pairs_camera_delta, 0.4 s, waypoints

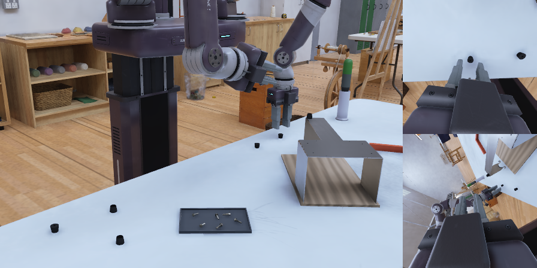R 164 -139 995, 72 4 69, -36 87 32, 19. L 263 -33 1421, 0 95 32, -86 17 -48, 34. Base. Camera 1231, 1 -95 -32

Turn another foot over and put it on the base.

R: position x=+20 y=-22 z=+19 rotation rx=+13.7 ry=-0.4 rz=-8.0 grip=+10 | L: position x=+0 y=+0 z=+0 rotation rx=+0.0 ry=+0.0 rz=+0.1 | base forward=+0 left=+0 turn_left=+0.0
